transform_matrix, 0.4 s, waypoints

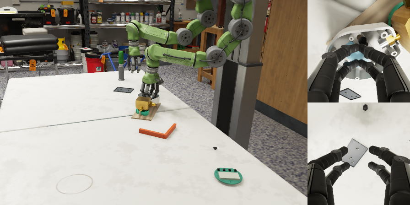R 438 -292 899, 0 0 -100, 0 100 0, 39, tips 18 -28 146, 18 27 146, -18 27 146, -18 -27 146. L 441 -7 819, 4 -13 -99, 95 31 -1, 0, tips 18 5 146, 18 -6 146, -18 -5 146, -18 6 146. Base. Camera 952 1339 1355, -35 -86 -37, -93 36 3
right matrix: -1.000 -0.001 -0.003 0.438 -0.001 1.000 0.001 -0.292 0.003 0.001 -1.000 0.899; gripper: 0.039; thumb: 0.018 -0.028 0.146; index: 0.018 0.027 0.146; middle: -0.018 0.027 0.146; ring: -0.018 -0.027 0.146
left matrix: -0.304 0.952 0.035 0.441 0.943 0.306 -0.130 -0.007 -0.134 -0.006 -0.991 0.819; gripper: 0.000; thumb: 0.018 0.005 0.146; index: 0.018 -0.006 0.146; middle: -0.018 -0.005 0.146; ring: -0.018 0.006 0.146
base: 0.000 0.000 0.000

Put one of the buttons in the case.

right matrix: -1.000 -0.001 -0.003 0.439 -0.001 1.000 -0.001 -0.291 0.003 -0.001 -1.000 0.899; index: 0.018 0.028 0.146; middle: -0.018 0.028 0.146; ring: -0.018 -0.028 0.146
left matrix: -0.344 0.939 0.003 0.440 0.939 0.344 -0.025 -0.001 -0.025 -0.005 -1.000 0.823; thumb: 0.018 -0.004 0.141; index: 0.018 0.009 0.138; middle: -0.018 0.011 0.138; ring: -0.018 -0.010 0.139
